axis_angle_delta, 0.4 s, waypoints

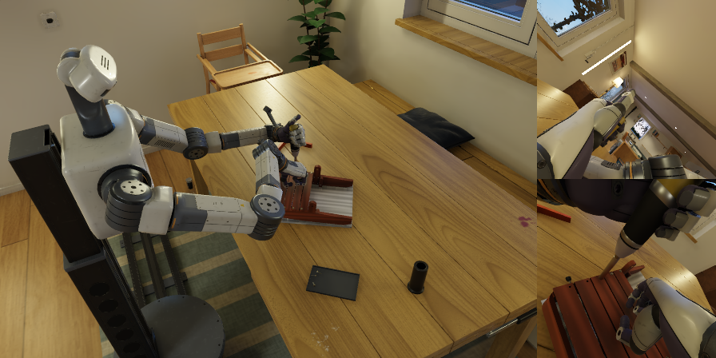R 614 35 68, 0 1 -100, 100 -5 0, 6, tips 18 32 106, 18 62 108, 7 44 74, -10 40 66, -21 39 60. L 620 69 257, -53 -82 23, -83 44 -33, 0, tips 69 -93 80, 22 -49 86, 5 -43 81, -11 -41 78, -29 -45 74. Base. Camera 132 -1002 1037, 27 73 -63, 92 -40 -7

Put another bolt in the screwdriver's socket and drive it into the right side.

right position: 0.1 0.0 0.0; rotation: -0.29 0.96 0.00 0.1; gripper: 0.7; thumb: 0.1 0.0 0.0; index: 0.0 0.0 0.0; middle: 0.0 0.0 0.0; ring: 0.0 0.0 0.0; little: 0.0 0.0 0.0
left position: 0.1 0.1 -0.4; rotation: -0.16 0.97 0.16 0.6; thumb: -0.4 -0.2 0.0; index: 0.0 0.1 -0.3; middle: 0.0 0.0 -0.5; ring: 0.0 0.0 -0.4; little: 0.0 0.0 -0.2
base: 0.0 0.0 0.0
